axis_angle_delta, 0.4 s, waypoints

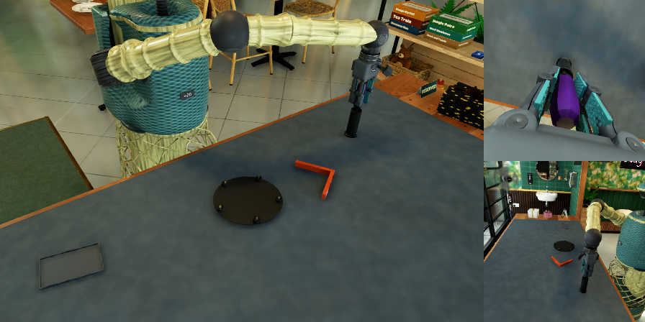R 645 451 157, 0 0 -100, 5 -100 0, 28. Camera 1401 -633 830, -63 48 -61, 58 81 3

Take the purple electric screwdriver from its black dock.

position: -0.1 0.0 8.2; rotation: -0.78 -0.62 -0.02 0.1; gripper: 0.0
